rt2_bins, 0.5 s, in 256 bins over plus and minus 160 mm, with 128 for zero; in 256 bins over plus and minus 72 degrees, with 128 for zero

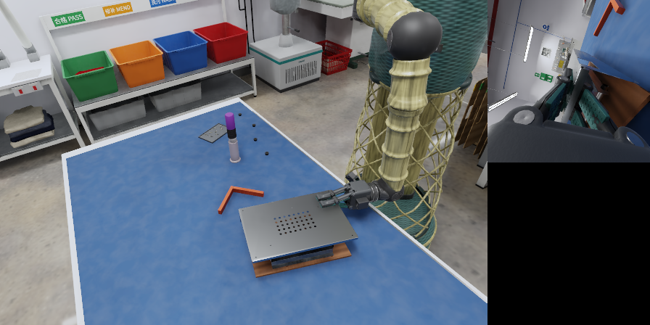R 707 -249 92, 56 -83 3, 0 -3 -100, 0. Base. Camera 1439 -154 831, -71 -35 -61, -38 92 -9

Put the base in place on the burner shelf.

0 128 128 127 129 129 128 227 128 128 128
